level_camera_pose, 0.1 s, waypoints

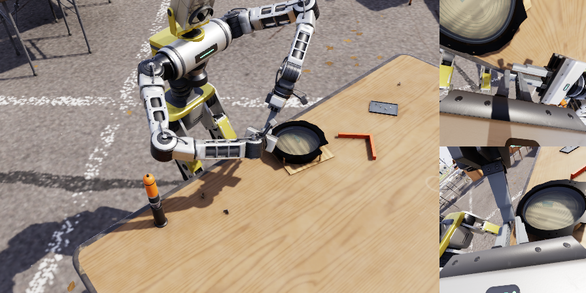R 93 1050 1184, 28 42 86, 87 26 -41, 12. L 102 1031 1199, -39 87 -30, -28 -42 -86, 14. Base. Camera 1188, -5 68 73, 100 8 0
R523762546528542586587526459012 L526758550461587470472458414014 B500500500

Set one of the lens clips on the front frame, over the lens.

R521760541 L527755551459586470473457414009
